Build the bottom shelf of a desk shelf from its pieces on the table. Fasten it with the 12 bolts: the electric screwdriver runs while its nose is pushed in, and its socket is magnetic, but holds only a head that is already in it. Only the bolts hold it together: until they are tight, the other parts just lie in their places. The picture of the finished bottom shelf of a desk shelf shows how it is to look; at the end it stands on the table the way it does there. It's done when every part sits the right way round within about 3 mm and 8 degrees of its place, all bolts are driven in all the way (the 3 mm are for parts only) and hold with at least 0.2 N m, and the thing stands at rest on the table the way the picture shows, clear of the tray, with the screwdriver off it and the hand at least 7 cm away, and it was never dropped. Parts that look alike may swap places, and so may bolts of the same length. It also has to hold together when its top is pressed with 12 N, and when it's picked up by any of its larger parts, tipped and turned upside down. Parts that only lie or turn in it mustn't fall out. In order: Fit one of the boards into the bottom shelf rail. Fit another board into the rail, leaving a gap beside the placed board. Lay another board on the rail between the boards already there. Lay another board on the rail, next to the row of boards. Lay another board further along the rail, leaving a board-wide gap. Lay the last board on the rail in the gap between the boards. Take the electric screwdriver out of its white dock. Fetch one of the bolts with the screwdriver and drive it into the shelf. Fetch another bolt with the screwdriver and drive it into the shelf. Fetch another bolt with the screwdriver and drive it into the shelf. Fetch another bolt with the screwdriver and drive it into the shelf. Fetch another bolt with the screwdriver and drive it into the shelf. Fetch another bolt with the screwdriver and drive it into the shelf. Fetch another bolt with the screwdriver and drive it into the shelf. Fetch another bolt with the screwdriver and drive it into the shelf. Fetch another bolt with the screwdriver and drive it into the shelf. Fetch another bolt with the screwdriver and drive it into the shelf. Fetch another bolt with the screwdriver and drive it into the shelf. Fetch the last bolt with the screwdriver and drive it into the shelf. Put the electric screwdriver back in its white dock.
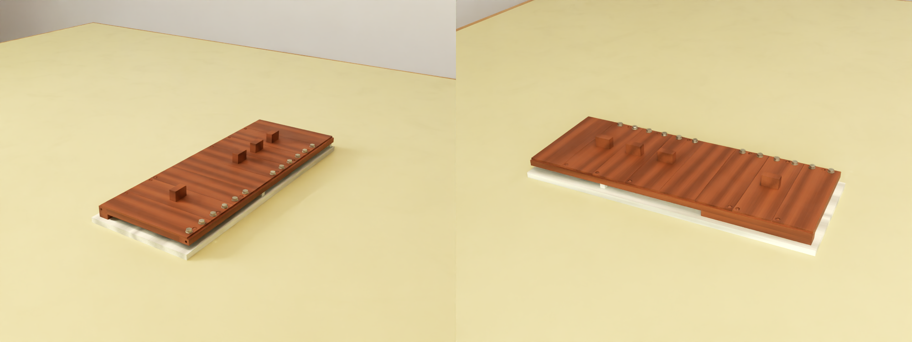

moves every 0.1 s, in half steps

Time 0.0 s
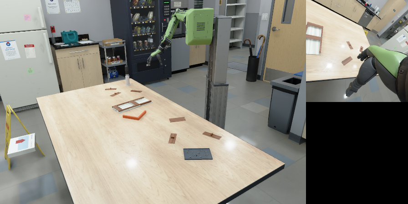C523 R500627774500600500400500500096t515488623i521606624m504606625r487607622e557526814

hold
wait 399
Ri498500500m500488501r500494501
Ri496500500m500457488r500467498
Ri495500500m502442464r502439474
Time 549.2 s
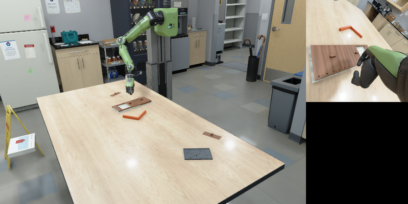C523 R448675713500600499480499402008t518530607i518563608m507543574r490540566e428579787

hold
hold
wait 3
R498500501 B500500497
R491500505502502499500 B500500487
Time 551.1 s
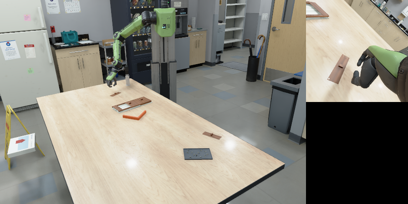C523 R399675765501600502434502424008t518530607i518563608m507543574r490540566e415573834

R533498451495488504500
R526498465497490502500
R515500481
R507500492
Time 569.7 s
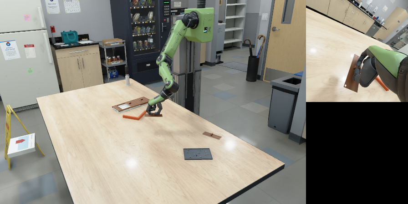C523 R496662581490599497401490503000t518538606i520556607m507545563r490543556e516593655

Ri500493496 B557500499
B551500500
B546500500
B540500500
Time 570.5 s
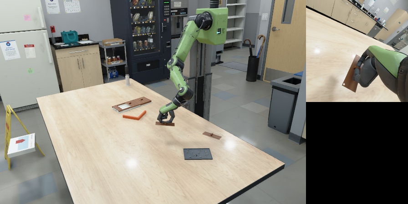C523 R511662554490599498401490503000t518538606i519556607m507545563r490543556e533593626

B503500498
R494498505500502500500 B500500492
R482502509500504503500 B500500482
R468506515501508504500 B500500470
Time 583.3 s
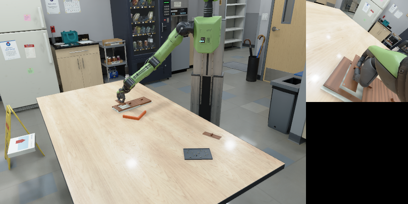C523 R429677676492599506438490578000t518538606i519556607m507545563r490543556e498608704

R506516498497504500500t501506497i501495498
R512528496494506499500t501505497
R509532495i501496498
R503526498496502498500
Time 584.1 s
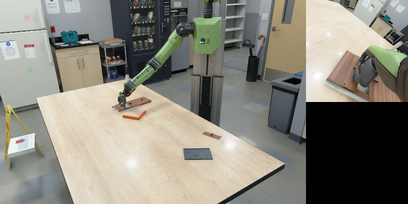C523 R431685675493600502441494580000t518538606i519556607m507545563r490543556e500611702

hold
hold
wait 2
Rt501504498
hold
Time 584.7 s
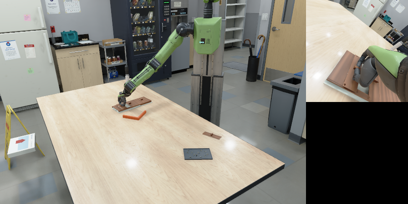C523 R431685675493600502441494580000t518538606i519556607m507545563r490543556e500611702

hold
hold
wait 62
R501500502500502497500
R501502502502504493500
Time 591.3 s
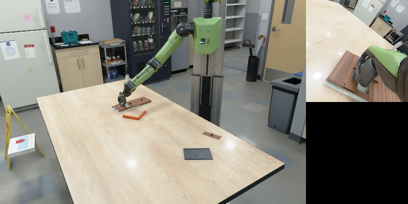C523 R431685675493600502441494580000t518538606i519556607m507545563r490543556e499611701

R500502500
R500502500
Rt501504499
R500500503
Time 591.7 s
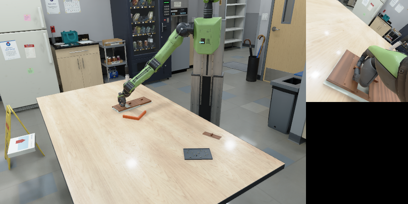C523 R431686675496600504442495581000t519538606i519556607m507545563r490543556e499610699

hold
R499500498
hold
hold
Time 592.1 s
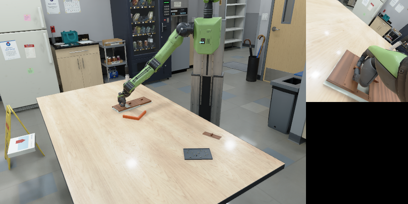C523 R431686675496600504442495581000t518538606i519556607m507545563r490543556e499610699

R502500499t501504498
R503502500
hold
hold
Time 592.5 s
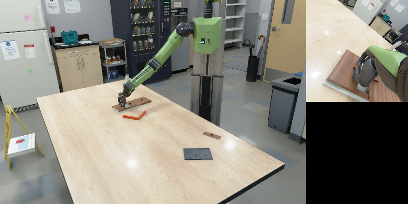C523 R431686675496600503442495581000t519538606i519556607m507545563r490543556e499610699

R501500502
R501500504
R500500503
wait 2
R500502500
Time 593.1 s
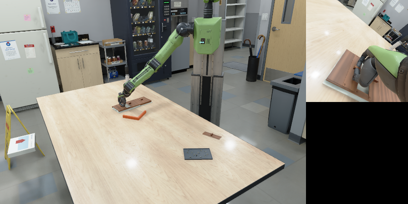C523 R431686676496600504442495581000t519538606i519556607m507545563r490543556e499610699

hold
hold
hold
hold
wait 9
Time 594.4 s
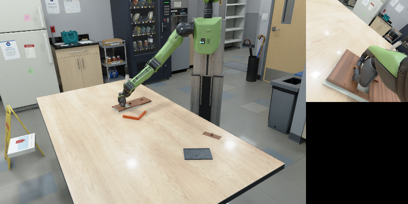C523 R431686676496600504442495581000t519538606i519556607m507545563r490543556e499610699

hold
hold
hold
hold
hold
hold
hold
hold
hold
hold
hold
hold
hold
Rt500504498
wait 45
Ri500497498
Rt500502499i500499499
Rt500499500i500501500
Rt500498500i500502500
Rt500496501i500503500
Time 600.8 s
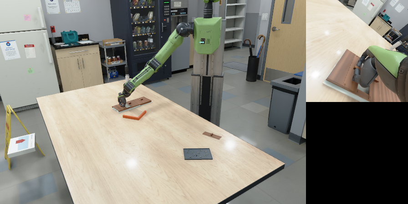C523 R431686676496600504442495581000t518536606i519557607m507545563r490543556e499610699

hold
Rt500499500i500502500m500500501
Rt500499500m500499505r500498505
Rt499498500i499503501m500498507r500499505
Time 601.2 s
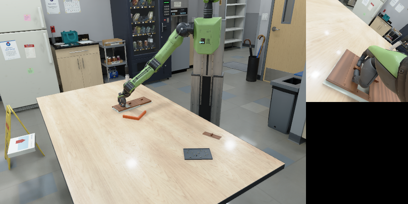C523 R431686676496600504442495581003t518534606i519560607m507544564r490542557e499610699

Rm500499507r500499505
Rm500500506r500499506
R500496500
R500490500500500500500m499500503
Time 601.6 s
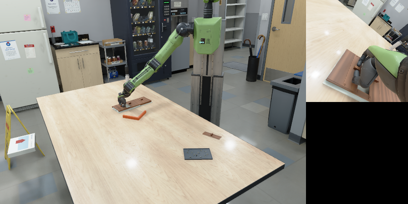C523 R431686676496600504442495581006t517532607i518563608m507543573r490540564e499610699

R500486500
R502484499501500502500r500500501
R502478499
R503476500504500502500
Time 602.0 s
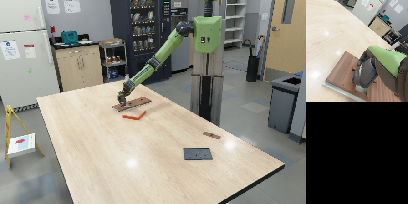C523 R431683676496600504442494581006t517532607i518563608m506543574r490540566e499608700

R500480500504500502500
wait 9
R500500500
hold
hold
hold
hold
hold
hold
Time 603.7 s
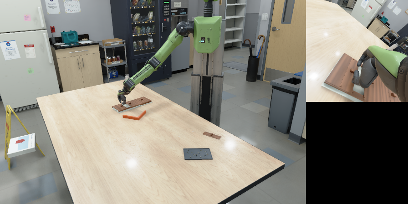C523 R431680676495600506442492581006t517532607i518563608m506543574r490540566e499608701

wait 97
R500496500
R500486500
R500468500e499472498
R500454500e499452496
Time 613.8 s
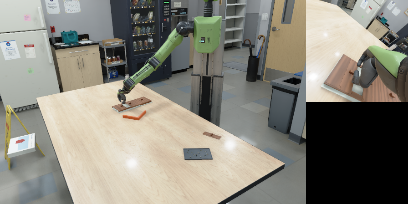C523 R431677676494600507442491581006t517532607i518563608m506543574r490540566e498607702

R501444502e501438494
R504448502e502440496
R501458502499500498500e502448496
R501474502e504462495
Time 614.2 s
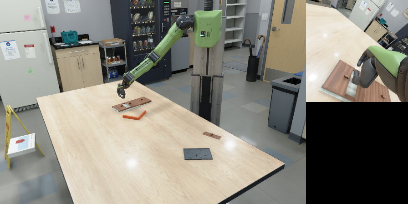C523 R431666676495600507442491581006t517532607i518563608m506543574r490540566e498596702

hold
hold
hold
R499498498
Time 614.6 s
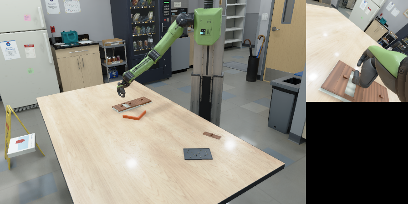C523 R431665676495600506442492581006t517532607i518563608m506543574r490540566e499594701

hold
hold
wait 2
R500498497 B500500504
R504498489499498498500 B500500513
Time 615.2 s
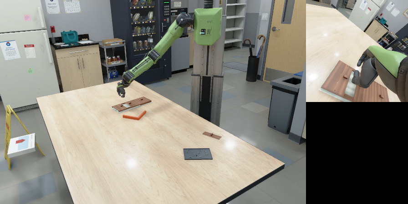C523 R431665675495600506442492581006t517532607i518563608m506543574r490540566e499594701

R508496474496494498500 B500500524
R512494460495492496500 B500500535
R516492455495490496500 B500500545
R517492454495490496500 B500500555
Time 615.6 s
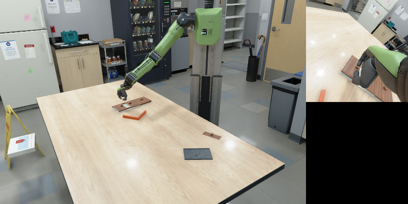C523 R436664657496600503433495574006t517532607i518563608m506543574r490540566e500594689

R518494458495490496500 B500500562
R519494462496492495500 B500500569
R518494468496494495500 B500500574
R518496474498494497500 B500500578
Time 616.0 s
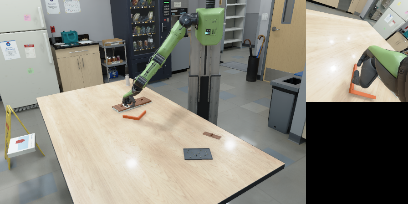C523 R452663619500600499416500555006t517532607i518563608m506543574r490540566e507595667

R515498481498494497500 B500500581
R512498486 B500500583
R508498491499498498500 B500500582
B500500580
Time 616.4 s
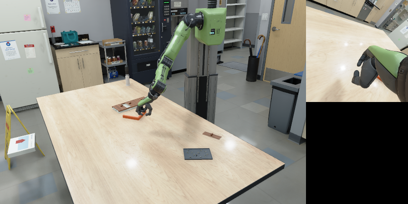C523 R484663579502600498404503528006t517532607i518563608m506543574r490540566e519596645

R498500501 B500500577
R492500506500502503500 B500500572
R486500511500504503500 B500500566
R480502513501504504500 B500500558
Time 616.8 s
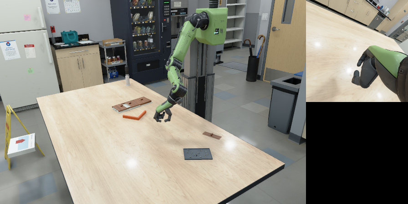C523 R511663558502600498400502508006t517532607i518563608m506543574r490540566e532595629

R474504515501506504500 B500500550
R468504517501508504500 B500500540
R464504518501508507500 B500500531
R459506519501510507500 B500500519
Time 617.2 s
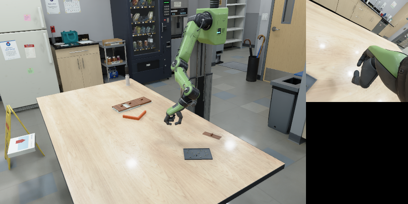C523 R523663551499600499400499500006t517532607i518563608m506543574r490540566e539595622

R456506519501510507500 B501500509
R456506519501510507500 B508500502
R462506517501508507500 B522500499
R476506508501506504500 B538500499
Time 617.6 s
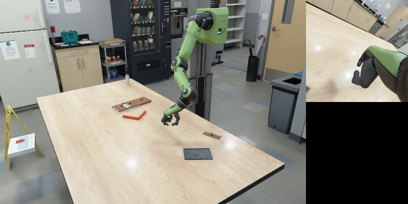C523 R518665551493600499400493506006t517532607i518563608m506543574r490540566e540594619

R493504498 B550500499
B553500500
R502500499 B549500500
B538500500
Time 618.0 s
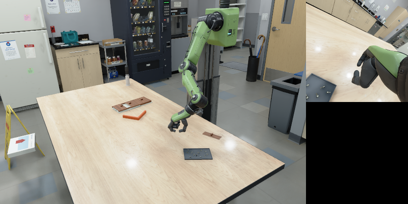C523 R528666532492600500401492507006t517532607i518563608m506543574r490540566e550594601

B522500500
B507500504
R508494501499498498500 B500500515
R528492491499494496500 B499500530
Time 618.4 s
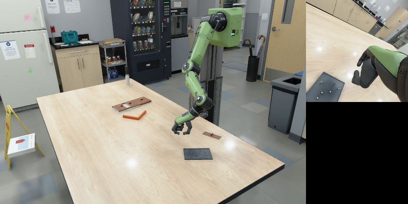C523 R533665527492600500400492505006t517532607i518563608m506543574r490540566e554594595

R553492477499488493500 B500500546
R565492472500486490500 B500500559
R562492479501488492500 B500500568
R550492489501490492500 B500500572
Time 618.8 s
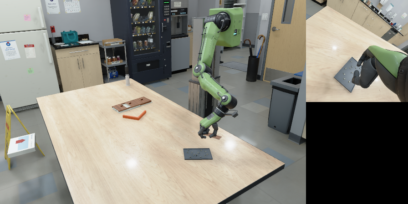C523 R571664512499600499402499480006t517532607i518563608m506543574r490540566e572595586

R533494497501492494500 B500500572
B500500568
R500502500500500500500 B500500560
R480504500498504504500 B500500549
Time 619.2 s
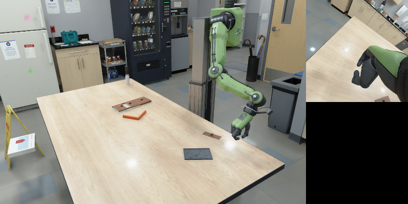C523 R608663507501600500409501458006t517532607i518563608m506543574r490540566e592595579

R460504501496508505500 B500500535
R443506499496512508500 B500500518
R434508496496514508500
R436510496496514508500
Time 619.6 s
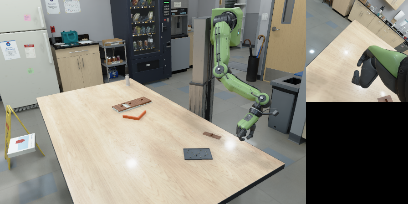C523 R609664506496600497409495459006t517532607i518563608m506543574r490540566e595594577

R454508500498510507500
R476502501
hold
hold
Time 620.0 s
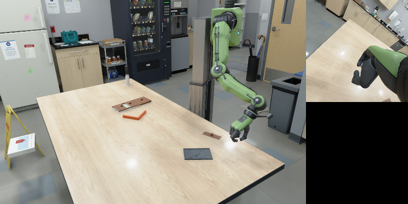C523 R602665506493600497407492463006t517532607i518563608m506543574r490540566e593594577

R500500500
hold
hold
hold
hold
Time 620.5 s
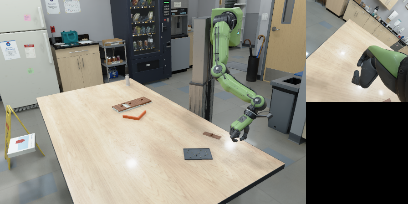C523 R602665505493600497407492463006t517532607i518563608m506543574r490540566e593594577

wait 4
Rt500499500i500501500
R497506502500494500500
R496514505500486500500
R495520509502476499500
R493526511503468500500
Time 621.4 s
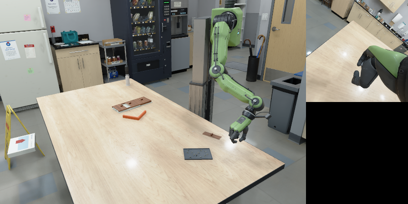C523 R601668506493600496411492455008t517531607i518564608m506543574r490540566e590595579

R491528512503464500500
R491526512502464499500
R491522515502464499500
R491522515503464500500
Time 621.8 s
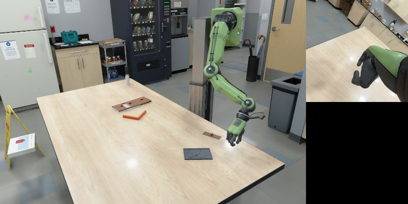C523 R599673509494600496426493433008t517531607i518564608m506543574r490540566e582596584

R492520516503464500500
R492516516501464502500
R491514517501464502500
R492514519501464502500
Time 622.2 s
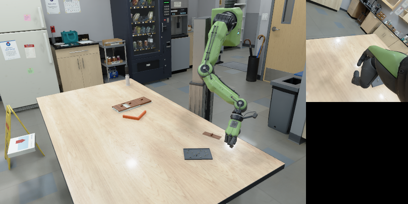C523 R598676512494600496443494418008t517531607i518564608m506543574r490540566e574595588

R493512521503464500500
R492512522501464502500
R493510523503466500500
R494510525503466500500
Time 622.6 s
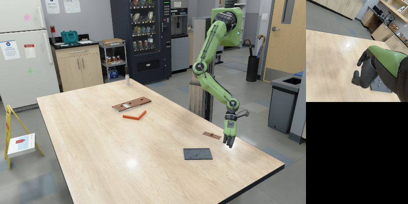C523 R595679517494600496470495405008t517531607i518564608m506543574r490540566e566592591

R494508528503464500500
R494506528503464500500
R493506531503464500500
R493506533503464500500
